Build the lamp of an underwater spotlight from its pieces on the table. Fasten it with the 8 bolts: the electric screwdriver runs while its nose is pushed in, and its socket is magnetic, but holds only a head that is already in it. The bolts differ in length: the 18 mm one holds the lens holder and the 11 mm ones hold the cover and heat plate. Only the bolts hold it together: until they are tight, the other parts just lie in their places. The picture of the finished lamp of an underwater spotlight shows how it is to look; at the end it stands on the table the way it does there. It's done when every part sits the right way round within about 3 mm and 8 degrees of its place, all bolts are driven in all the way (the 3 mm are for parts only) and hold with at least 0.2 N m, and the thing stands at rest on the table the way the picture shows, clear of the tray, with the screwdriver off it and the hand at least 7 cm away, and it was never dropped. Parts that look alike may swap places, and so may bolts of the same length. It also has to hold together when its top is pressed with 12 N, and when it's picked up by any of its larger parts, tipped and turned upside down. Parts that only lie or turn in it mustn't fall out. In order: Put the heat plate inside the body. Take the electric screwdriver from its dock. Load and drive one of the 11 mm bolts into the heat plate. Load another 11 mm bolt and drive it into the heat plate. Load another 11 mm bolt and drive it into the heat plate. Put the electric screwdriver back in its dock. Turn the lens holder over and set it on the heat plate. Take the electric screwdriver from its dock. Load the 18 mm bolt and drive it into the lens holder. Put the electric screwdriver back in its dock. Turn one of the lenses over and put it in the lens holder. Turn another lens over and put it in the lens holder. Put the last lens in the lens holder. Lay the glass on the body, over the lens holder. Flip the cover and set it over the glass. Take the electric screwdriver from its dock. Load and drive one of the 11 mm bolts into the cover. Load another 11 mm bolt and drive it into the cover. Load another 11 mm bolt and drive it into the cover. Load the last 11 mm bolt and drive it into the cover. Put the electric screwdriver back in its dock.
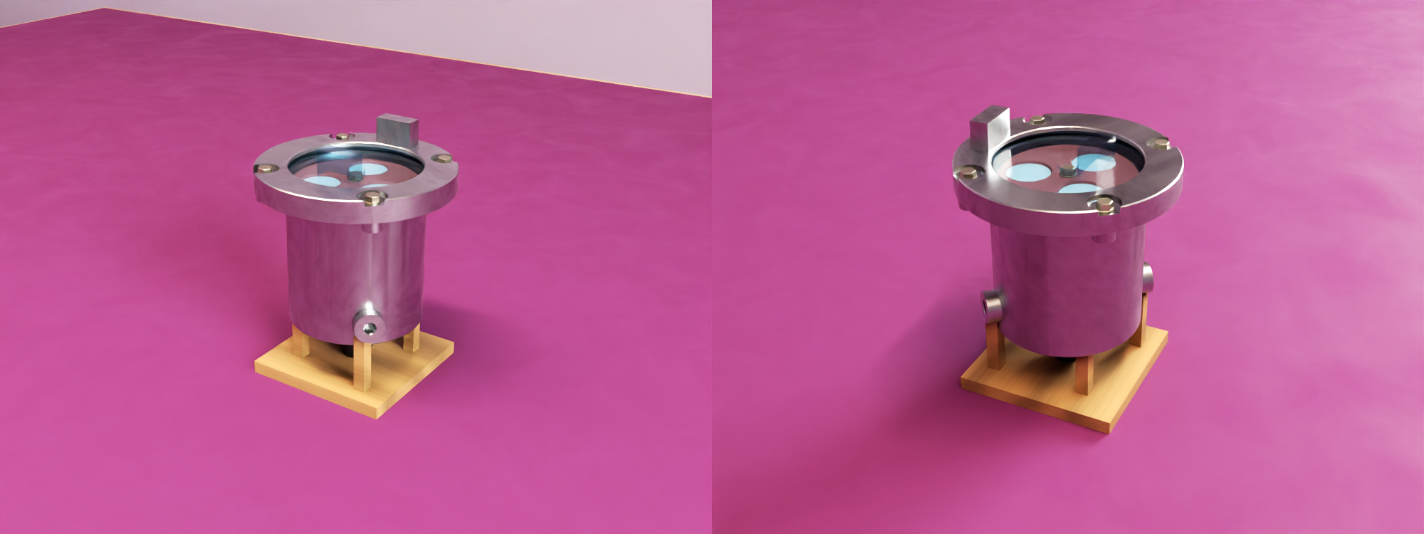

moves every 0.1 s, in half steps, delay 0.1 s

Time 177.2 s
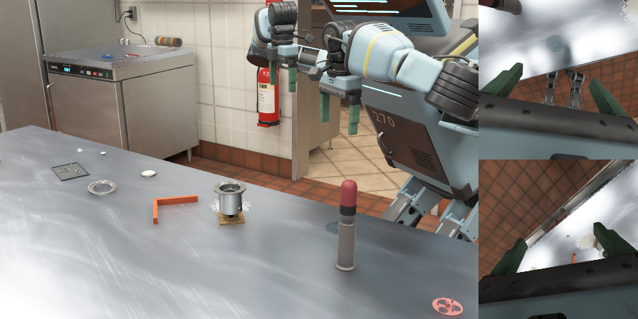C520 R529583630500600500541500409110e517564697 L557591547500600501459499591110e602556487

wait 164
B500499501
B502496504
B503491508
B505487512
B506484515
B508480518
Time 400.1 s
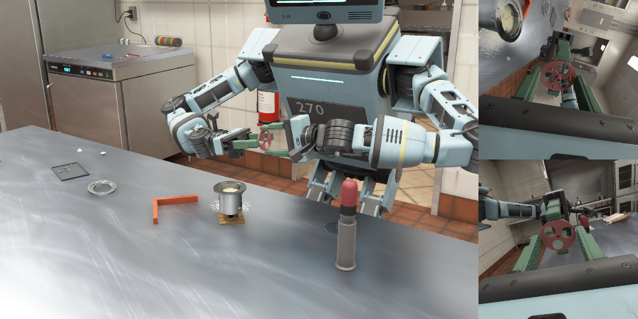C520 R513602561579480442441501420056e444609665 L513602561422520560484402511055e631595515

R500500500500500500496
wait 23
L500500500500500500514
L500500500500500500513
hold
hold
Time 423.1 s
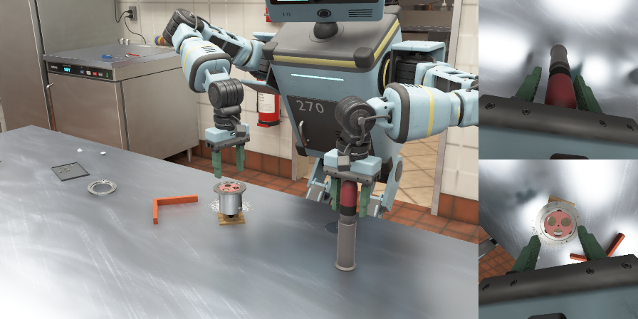C520 R489626563500600502421501439062e458537624 L556625499499600500420499560046e633569512

hold
hold
L504502497500500498490
L504502497500500498490
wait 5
L504500497
L504496497
L504488497
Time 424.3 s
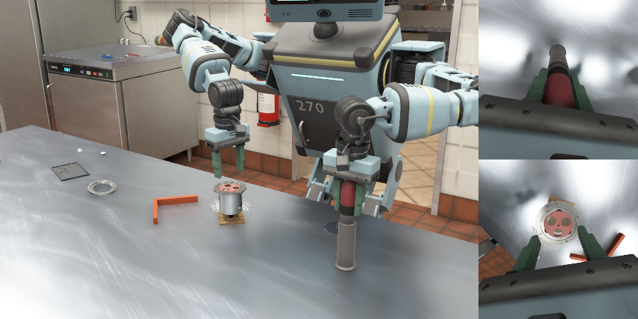C520 R489626563500600501421501439062e458537624 L556625499499600501420498560036e632569512

L504472499
L502456500
L500438500
L500426500
L498422500e496466501
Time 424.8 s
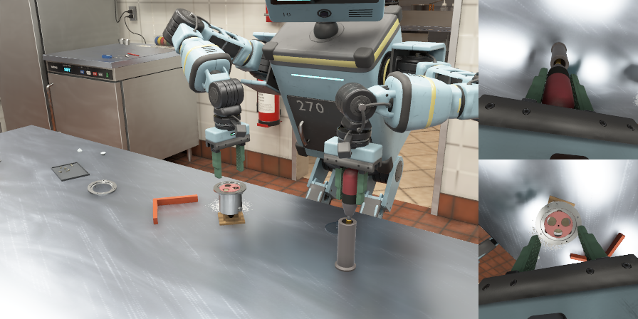C520 R489626563500600502421501439062e458537624 L556616499499600501420499560036e632566512

Re504496499 L498424500
L498424500
L498426498
L500452502
L500464500
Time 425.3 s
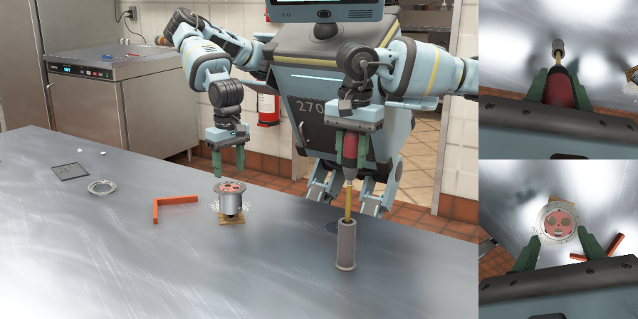C520 R489626563500600502421501439062e458536624 L556596499499600501420499560036e630557513

L500482500
hold
hold
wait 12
B500499500
B500496500
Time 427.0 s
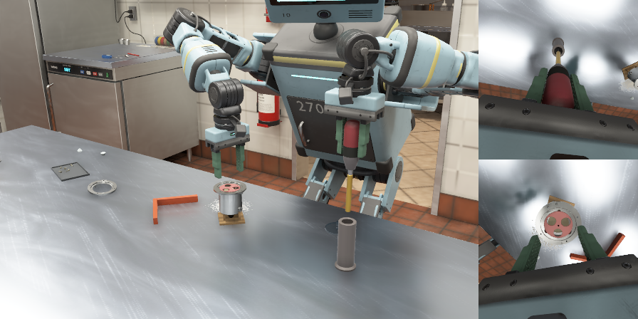C520 R489626563500600502421501439062e458536624 L556591499499600501420499560036e630555513

B500492500
B500487500
B500483500
B500479500
B501476500
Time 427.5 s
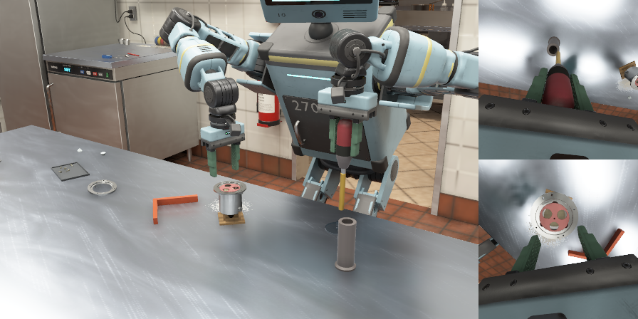C520 R485626566500600502421501439062e454536627 L552591502499600501420499560036e625555516

B501473499
B500470499
B500468500
B500466500
B500464500
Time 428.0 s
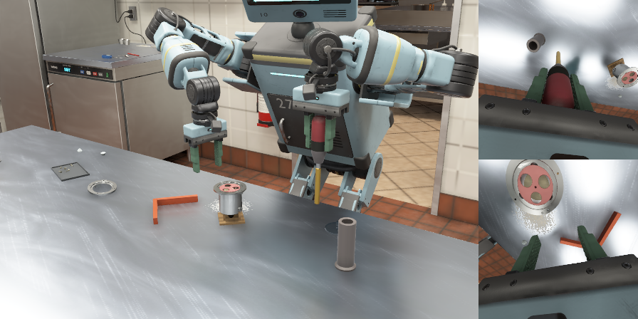C520 R472626575500600502421501439062e442536636 L539591511499600501420499560036e613555525

B501463500
B501463500
B500463499
B500463499
B501464500
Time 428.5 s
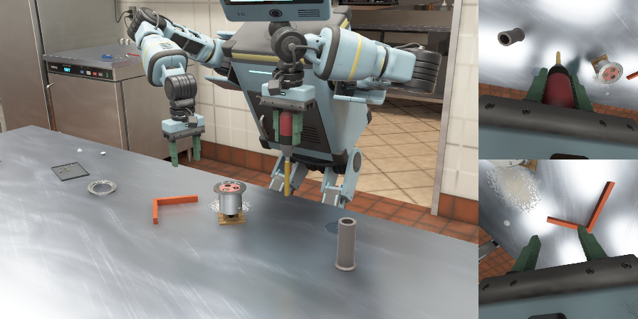C520 R456626587500600502421501439062e425536649 L523591523499600501420499560036e597555537

B501466500
B500468500
B500470499
B500473499
B500476500
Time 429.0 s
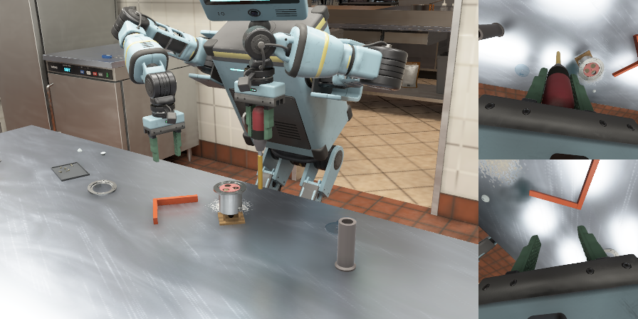C520 R441626599500600501421501439062e411536660 L508591535499600501420499561036e582555548

B500480500
B501484500
B501488500
B500492500
B500496500
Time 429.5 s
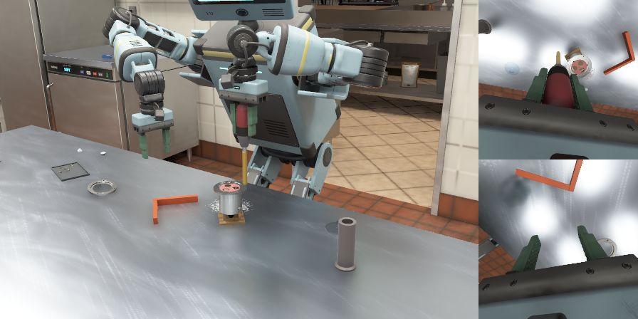C520 R432626605500600501421501439062e402536666 L499591541499600500420499561036e573555554

hold
hold
hold
hold
hold
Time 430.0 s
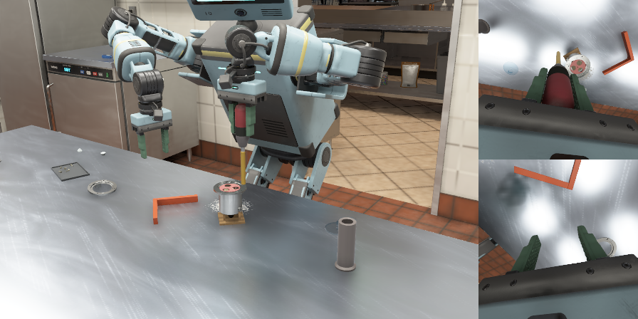C520 R432626605500600502421501439062e401536667 L499591541499600501420499561036e572555555

hold
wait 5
R496500503500500500505
R487502508
R469504519500500500504e477510524
R444506533e457524547
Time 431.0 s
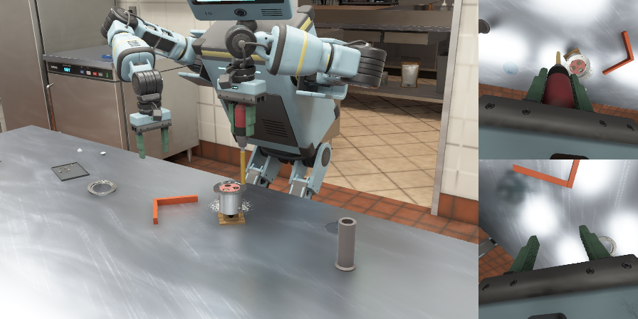C520 R431626606500600502421501439067e401537668 L499591541499600501420499561036e572555555

R424510544500500500506
R413512550e445534574
R409510553500500500506
R409514555
R409516555500500500506e467532576
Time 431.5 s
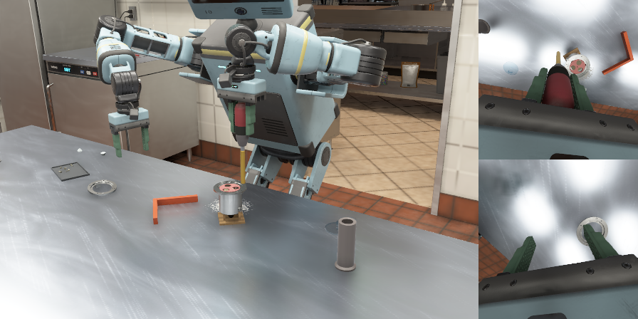C520 R410628618500600501421501439081e388544685 L498591541499600500420499561036e573554555

R409512553e470540578
R409514555500500500506
R409514555
R408516557500500502505
R407516555e491536560
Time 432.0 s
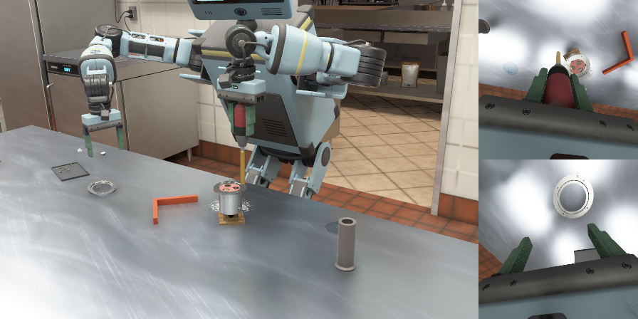C520 R385632633501600501421501439093e380553705 L498591542499600500420499561036e572555555

R407516553500500500506 Le500502500
R409516553
R410510549498500502505
R419520553
R432510543
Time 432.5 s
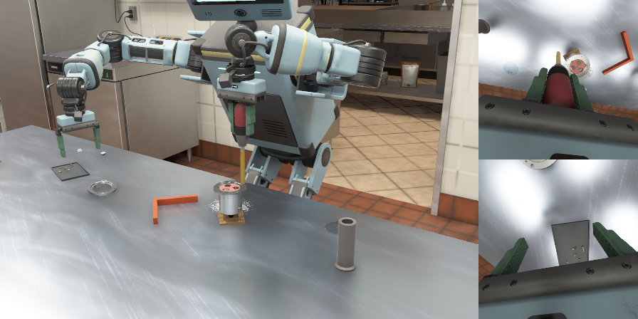C520 R360637648501600500421501439109e379559719 L499591541499600501420499561036e572555555

R454508530
R474504514
hold
hold
R500500500
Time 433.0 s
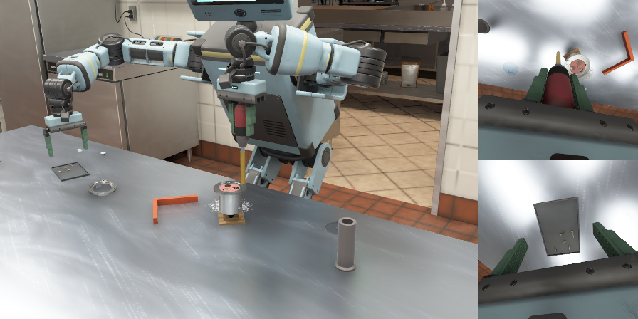C520 R349638654500600500421500439109e379562722 L499591541499600501420499561036e572555555

hold
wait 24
R500498500
R500490500
R500482500
R498476502
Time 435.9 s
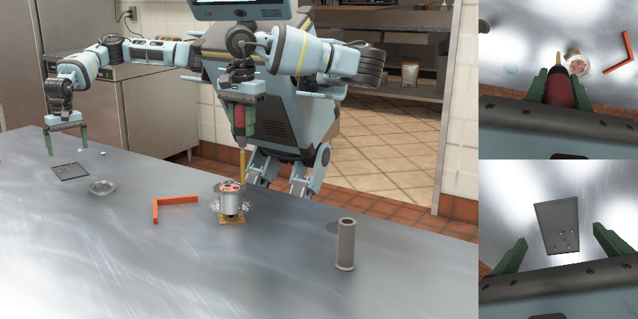C520 R349637654500600500421500439109e379561722 L498591541499600501420499561036e572555555

R495476505500500500474
R485492508500502500500
R474516512500502500460
R465546520500502498460
R459564523500502500460
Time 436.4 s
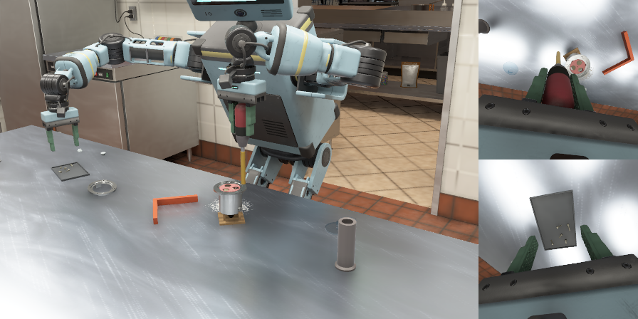C520 R344636657500600500420500440064e379561723 L499591541499600500420499561036e572555555

R463568520500502500460
R470564515500502500467
R481550509
R490536504
R496522501
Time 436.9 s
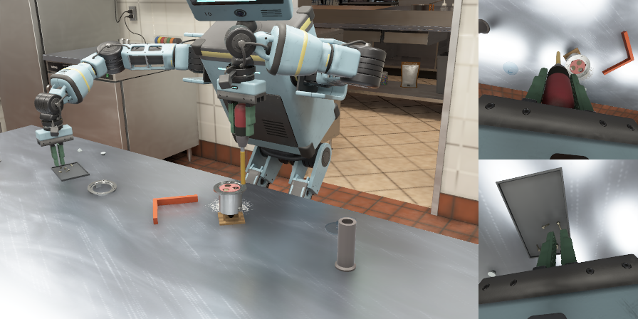C520 R337653661501600500419501441009e378569719 L498591541499600500420499561036e572555555

R498514500
hold
R500502500
hold
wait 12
R500500500505498505500
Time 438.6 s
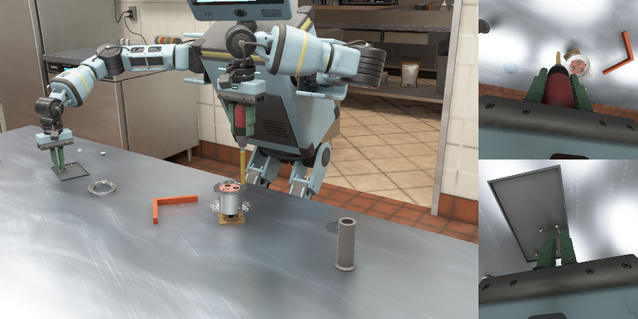C520 R336655661501600500419501441009e378570718 L499591541499600501420499561036e572555555

R500500500512494510500
R502500500521490517500
R502498500528486524500
R500498498528486524500e500502472
R500502498523490519500
